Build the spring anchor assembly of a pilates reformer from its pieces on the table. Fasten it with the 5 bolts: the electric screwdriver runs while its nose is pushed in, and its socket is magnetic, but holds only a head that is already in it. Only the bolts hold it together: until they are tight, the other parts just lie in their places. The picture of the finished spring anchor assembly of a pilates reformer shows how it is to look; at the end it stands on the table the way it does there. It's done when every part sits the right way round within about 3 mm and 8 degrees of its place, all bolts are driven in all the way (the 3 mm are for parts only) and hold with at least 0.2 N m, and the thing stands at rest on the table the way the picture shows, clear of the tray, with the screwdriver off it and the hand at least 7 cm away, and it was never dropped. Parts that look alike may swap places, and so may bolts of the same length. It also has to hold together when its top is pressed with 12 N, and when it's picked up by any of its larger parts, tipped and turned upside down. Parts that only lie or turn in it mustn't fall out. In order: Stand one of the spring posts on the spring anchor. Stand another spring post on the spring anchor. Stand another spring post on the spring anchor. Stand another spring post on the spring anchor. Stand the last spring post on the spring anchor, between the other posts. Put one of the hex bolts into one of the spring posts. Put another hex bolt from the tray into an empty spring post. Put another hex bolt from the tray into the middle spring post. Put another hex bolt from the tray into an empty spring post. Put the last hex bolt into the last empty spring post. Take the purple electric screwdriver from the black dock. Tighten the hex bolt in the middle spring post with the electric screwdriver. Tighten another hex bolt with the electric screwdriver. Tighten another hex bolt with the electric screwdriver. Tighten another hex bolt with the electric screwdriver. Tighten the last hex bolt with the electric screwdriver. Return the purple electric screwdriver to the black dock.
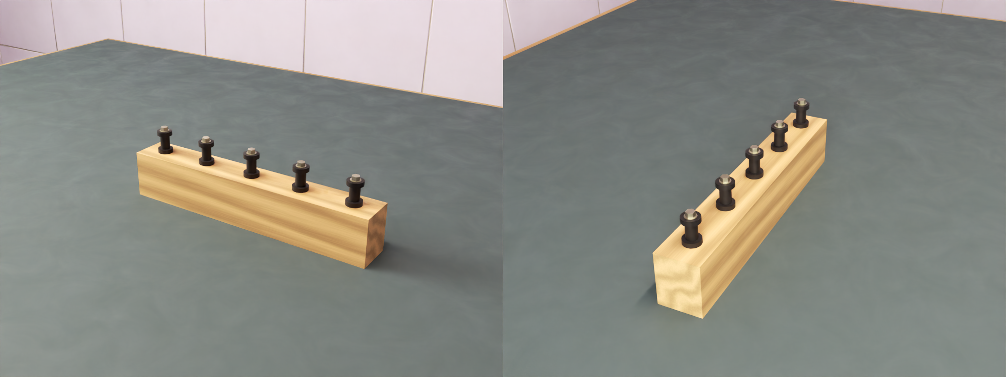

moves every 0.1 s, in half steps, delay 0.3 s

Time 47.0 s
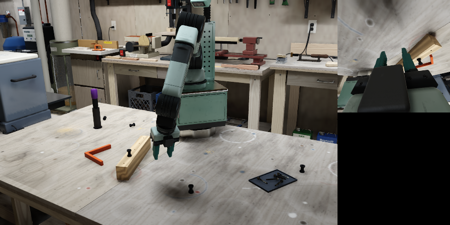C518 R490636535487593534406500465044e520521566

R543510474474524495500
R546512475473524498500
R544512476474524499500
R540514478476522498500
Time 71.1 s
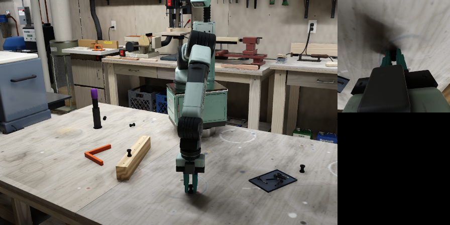C518 R515656506499600500401499514017e529538560

R455442522503482501500
R436452529503472501500
R427462534503468501500
R420470541503466501500
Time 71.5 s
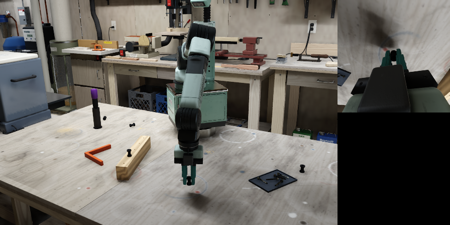C518 R512647507500600500401500510017e528530562

R416478543501464502500
R420486541501464502500
R423490539501466502500
R427494537500466500500
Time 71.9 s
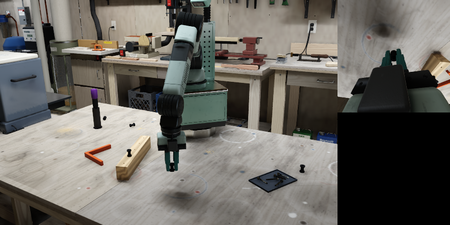C518 R496638515499600502401499486017e517520567

R428498539500466500500
R424496541498464501500
R423496542498466501500
R427498542498468501500
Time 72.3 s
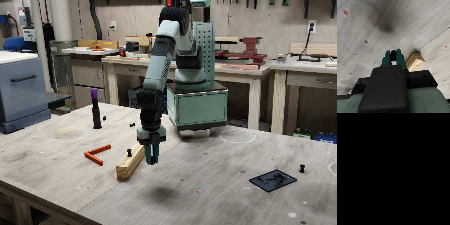C518 R479635523498600501408498460017e504516572

R436502536498470501500
R448508529500476500500
R461514521500482500500
R477520512500490500500
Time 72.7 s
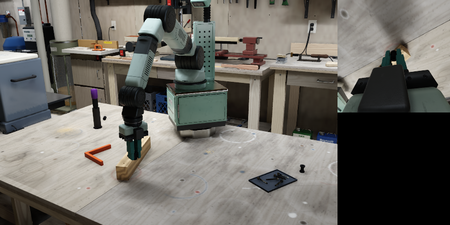C518 R463635532497600499422497438017e490513578

R490520503500496500500
R497512502
hold
hold
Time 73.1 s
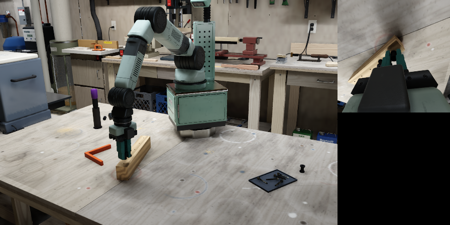C518 R454638537497600499431497427017e482515581

hold
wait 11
R500506500
R499512498
R499512498
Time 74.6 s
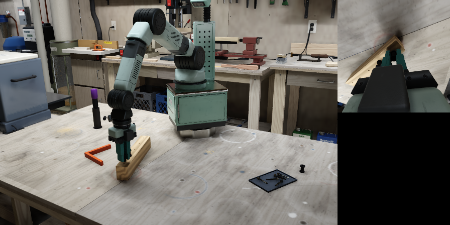C518 R453639537497600499432497427017e482516580

R498508501
R499506503
R500504500
hold
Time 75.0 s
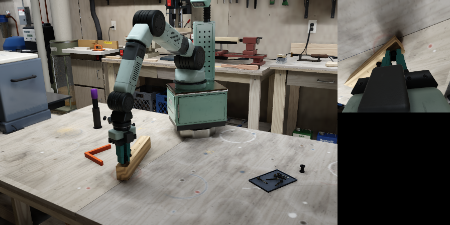C518 R453641537497600499432497427017e481518580

R502502499500500500517
hold
hold
R500500500
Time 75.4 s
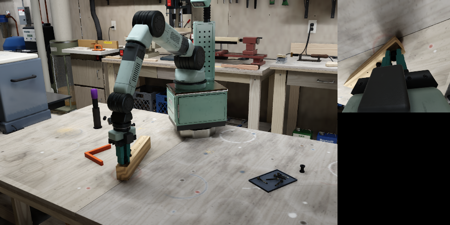C518 R453642537497600499432497427017e481518580

hold
hold
hold
hold
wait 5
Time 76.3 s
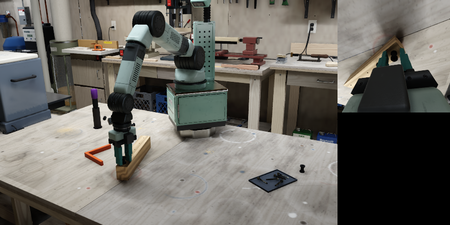C518 R453642537497600499432497427034e481518580

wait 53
R500498500
R499480503
R497458507500504500500
R496448516500516500500
R494448525501528502500
R494462529504534502500
R491472531504536502500
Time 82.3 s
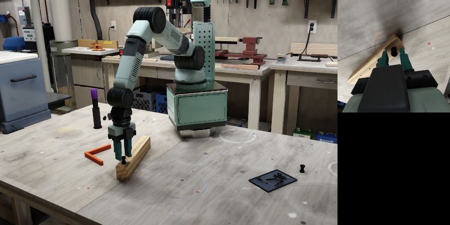C518 R453636538497600499430497429034e482515581

R491480531503536501500
R493484530503538501500e515486502
R491486531503538501500
R491490531504536500500
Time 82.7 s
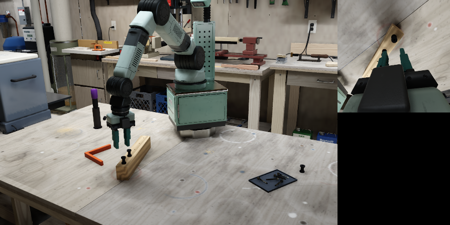C518 R451628544496600501414497449034e486507585

R491490531504536500500
R493490530502536499500
R494490532502536499500
R495492534503536501500
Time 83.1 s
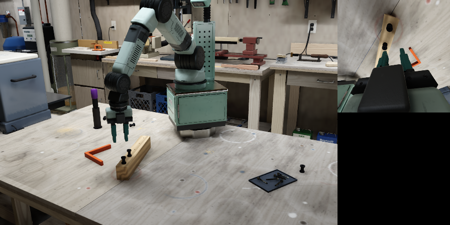C518 R449625551496600505404498472034e488504586

R495494534503536501500
R493494535502538499500
R493494530500536500500
R493494530500536500500
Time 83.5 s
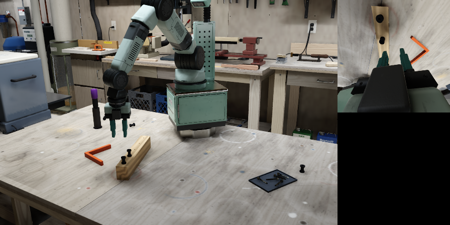C518 R448623558498600507400498504034e489502588

R494496529502536499500
R494496532502536499522
R494496532500536500500
R494496532500536500500
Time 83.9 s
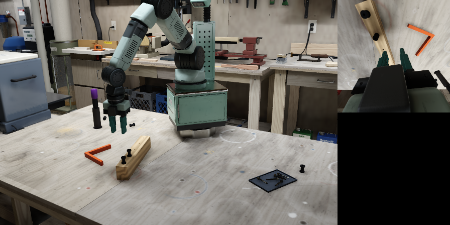C518 R446622565500600508405498531034e489500589

R494496532500538500500
R496498533498538501500
R495498534498536501500
R495498531500534500500
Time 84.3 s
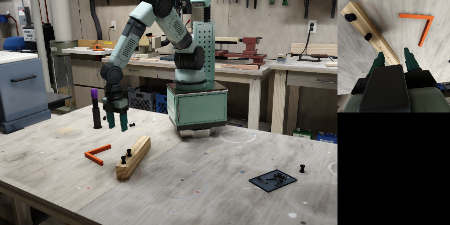C518 R445621572503600508418498557056e489499591

R494498532500536500500
R493498535498536501500
R493498535498536501500e500494507
R495500534498538501500
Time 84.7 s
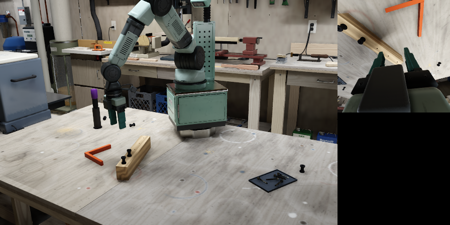C518 R443621580504600506437498577056e488497593

R495500531499536503500
R494500532499536503500
R494500532499536503500
R493500535499538503500
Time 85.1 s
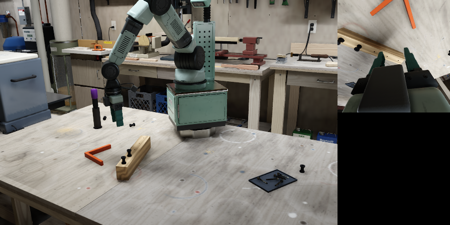C518 R442620586505600503458499591056e487496595

R495500534499536503500
R496500535500536504500
R495500534500536504500
R494502532500536504500
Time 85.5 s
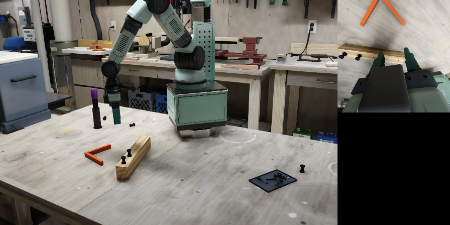C518 R440620594503600502489499599056e486495597

R493502535500536504500
R493502535501536506500
R493502535501536506500
R497502534503536505500
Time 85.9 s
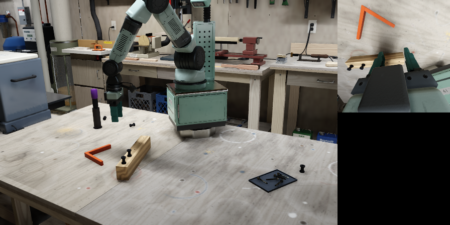C518 R439621602500600501516499599056e486495599

R496500535503536505500
R496500535503536505500
R495502538503536505500
R494506536503534505500
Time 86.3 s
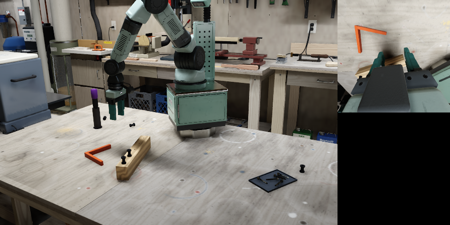C518 R438621610496600503543499590056e485494599

R493506539506536506500
R494504536506536506500
R497504537506536506500
R499506538508536505500
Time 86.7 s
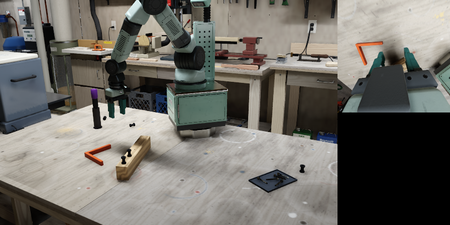C518 R436622618493600507566499575056e484495599

R499506538508536505500
R501504537508536505500
R501504537509534504500
R499502538509536504500
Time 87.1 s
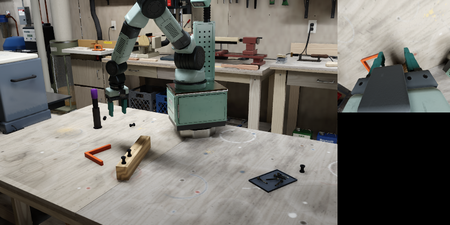C518 R436623626492599514585499553056e483498596

R498504539508536502500
R498506539508534502500
R499508540511534503500
R501508541511536503500
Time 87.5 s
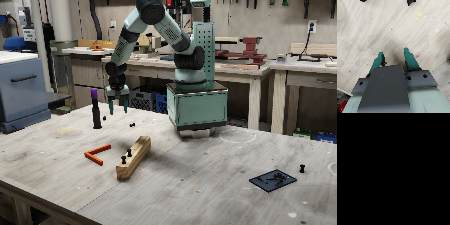C518 R436623634494597522596499529056e482503591

R503510540512536500500
R502510538512534500500
R501512537511534498500
R502512534511534498500
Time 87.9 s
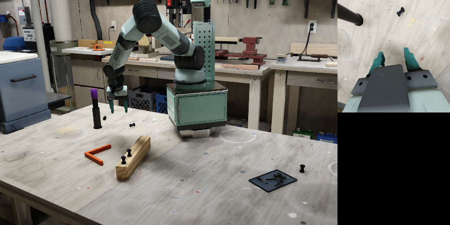C518 R435625643500595530600500502056e479512585

R504512537512534497500e475562482
R503510540512534497500
R504510542511536496500
R507512538510534494500
